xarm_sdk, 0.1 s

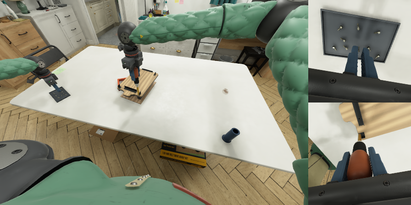R 607 249 231, -1 -2 -100, 97 -26 0, 35. L 555 861 40, 0 0 -100, 49 87 0, 9. Camera 136 28 608, 63 15 -76, 24 -97 0
right.set_servo_cartesian([606.7, 248.6, 231.0, -179.8, 1.4, 74.9])
right.set_gripper_position(268)
left.set_servo_cartesian([554.7, 861.4, 39.6, 179.8, -0.2, 150.7])
left.set_gripper_position(67)

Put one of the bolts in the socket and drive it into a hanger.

right.set_servo_cartesian([608.2, 248.3, 231.5, -179.6, 1.5, 74.9])
right.set_gripper_position(0)
left.set_gripper_position(72)
